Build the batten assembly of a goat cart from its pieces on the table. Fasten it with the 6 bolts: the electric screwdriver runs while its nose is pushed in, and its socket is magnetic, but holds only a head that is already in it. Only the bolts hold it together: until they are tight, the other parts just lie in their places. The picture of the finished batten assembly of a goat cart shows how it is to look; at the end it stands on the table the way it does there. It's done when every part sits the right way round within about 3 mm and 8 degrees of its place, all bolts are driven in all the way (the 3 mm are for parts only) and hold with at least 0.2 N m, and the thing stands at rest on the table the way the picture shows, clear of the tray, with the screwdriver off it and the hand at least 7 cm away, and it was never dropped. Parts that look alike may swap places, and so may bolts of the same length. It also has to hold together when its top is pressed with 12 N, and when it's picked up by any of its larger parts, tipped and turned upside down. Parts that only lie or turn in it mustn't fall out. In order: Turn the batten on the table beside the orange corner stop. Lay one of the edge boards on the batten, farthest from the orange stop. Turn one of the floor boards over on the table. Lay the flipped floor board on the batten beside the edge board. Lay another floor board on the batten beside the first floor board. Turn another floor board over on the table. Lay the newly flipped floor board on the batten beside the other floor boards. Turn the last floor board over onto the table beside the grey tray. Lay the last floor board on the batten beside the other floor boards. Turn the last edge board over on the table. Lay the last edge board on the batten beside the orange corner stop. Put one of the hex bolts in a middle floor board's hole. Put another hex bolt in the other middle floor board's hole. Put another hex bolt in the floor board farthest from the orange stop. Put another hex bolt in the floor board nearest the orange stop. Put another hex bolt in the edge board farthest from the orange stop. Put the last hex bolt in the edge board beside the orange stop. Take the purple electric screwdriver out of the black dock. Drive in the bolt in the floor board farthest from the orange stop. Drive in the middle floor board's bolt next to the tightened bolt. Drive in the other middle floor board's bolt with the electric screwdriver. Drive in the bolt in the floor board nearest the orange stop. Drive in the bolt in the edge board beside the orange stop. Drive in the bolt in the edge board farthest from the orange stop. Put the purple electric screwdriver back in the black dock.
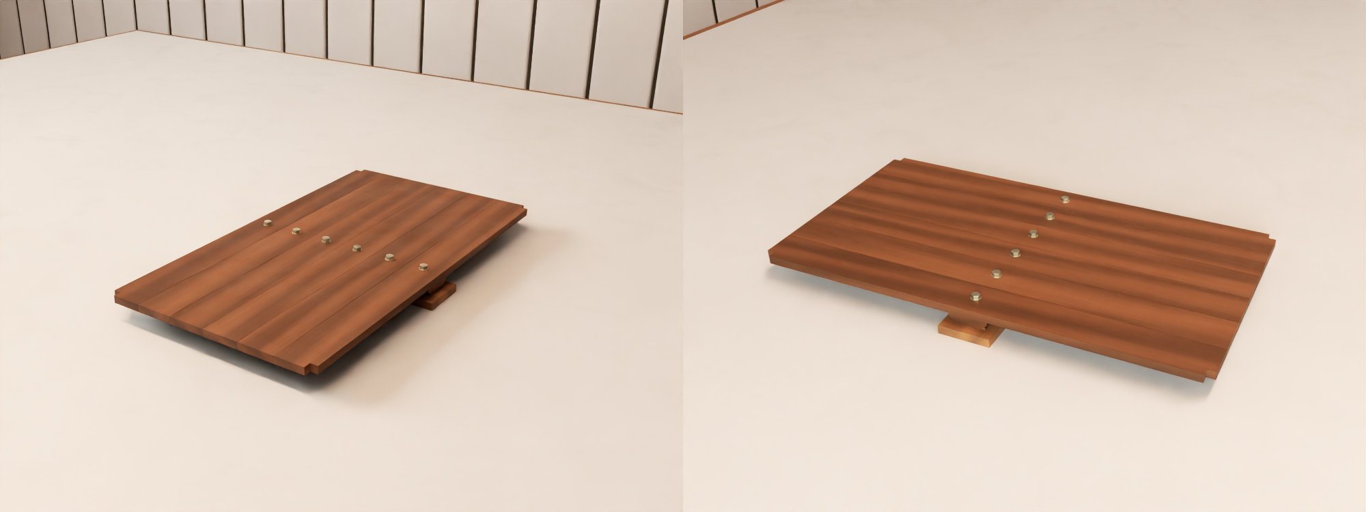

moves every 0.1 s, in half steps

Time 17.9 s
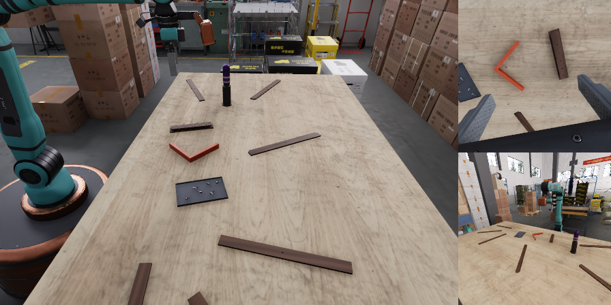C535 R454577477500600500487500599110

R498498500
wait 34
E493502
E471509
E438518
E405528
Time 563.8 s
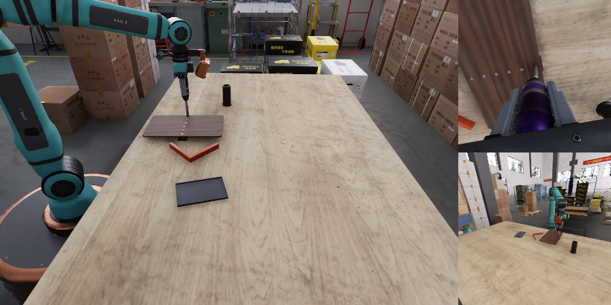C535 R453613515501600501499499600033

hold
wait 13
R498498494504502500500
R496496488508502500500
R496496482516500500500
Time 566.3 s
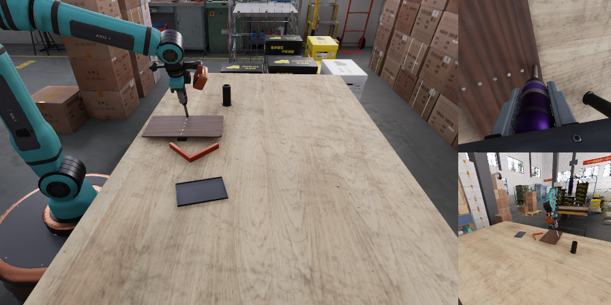C535 R453615504502592539499461592033

R498498484514500500500
R498494490510500500500
R500490496
R502482502
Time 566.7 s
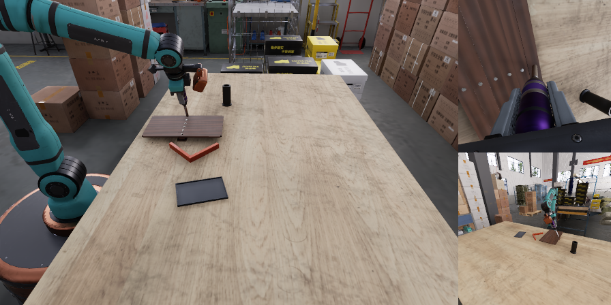C535 R453614502502590544500456590033

R508472508
R518456520496500500500
R530442534492500500500
R544434554484500500500
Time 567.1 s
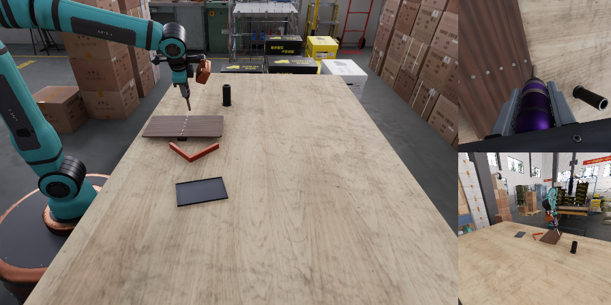C535 R457607506501591541500459591033

R554432568478500500500
R564436580472500500500
R566440584472500500500
R568444586472500500500
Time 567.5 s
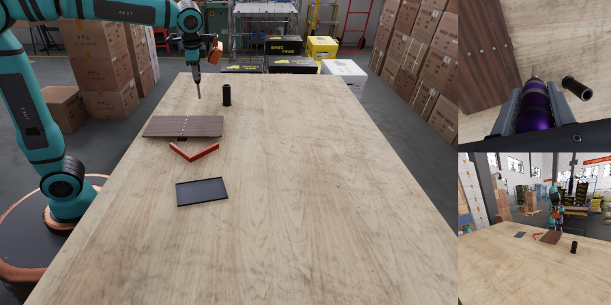C535 R468597520501597525500475597033

R566446586474500500500
R568448588476500500500
R570454590478500500500
R572466592480500500500
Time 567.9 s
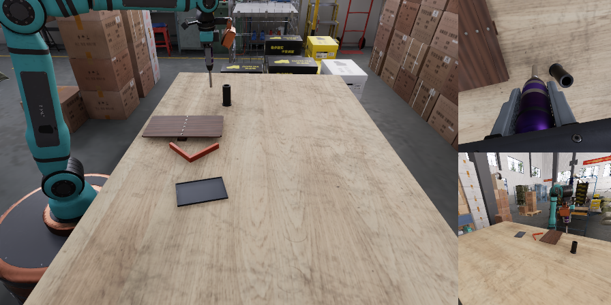C535 R480588536501599510500490599033

R574478594484500500500
R576490596486500500500
R570500588490500500500
R552526566494500500500
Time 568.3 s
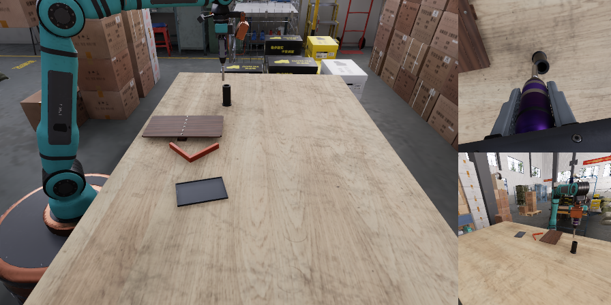C535 R493587553500600501500499600033

R530546536496500500500
R510560512
R500564498
R496566494
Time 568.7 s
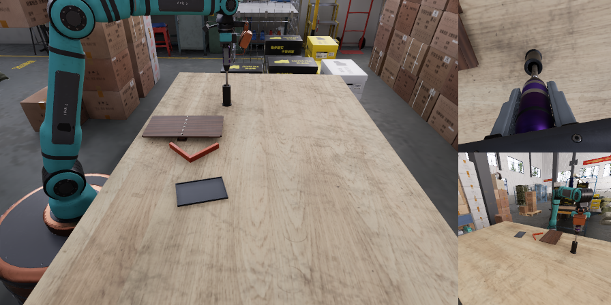C535 R496598556500600500500500600033

R496566492
R496564494
R498558494
R500548496
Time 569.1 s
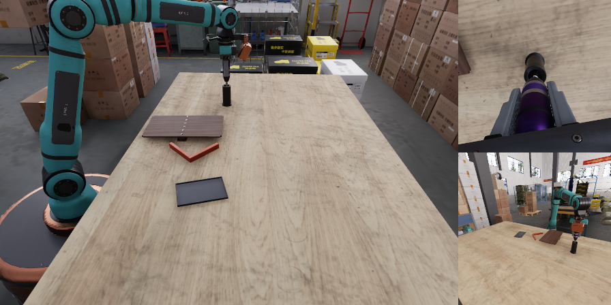C535 R495610555500600500500500600033

R500532496
R500516498
hold
hold
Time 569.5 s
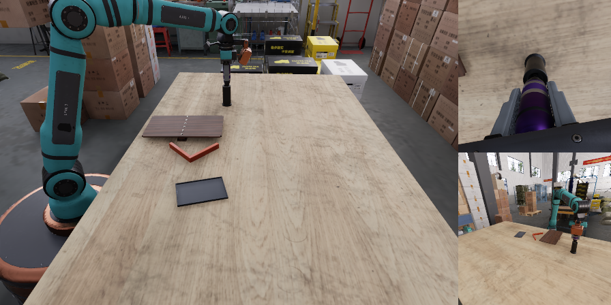C535 R496614555500600500500500600033

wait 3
R498498498
R498502498
R498508498
R498510498
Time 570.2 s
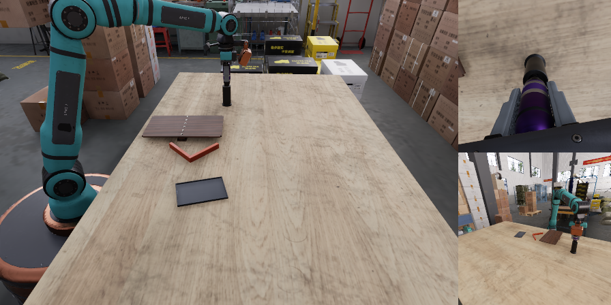C535 R496615555500600500500500600033

R498510498
R498510498
R500510498
R500494498500500500500
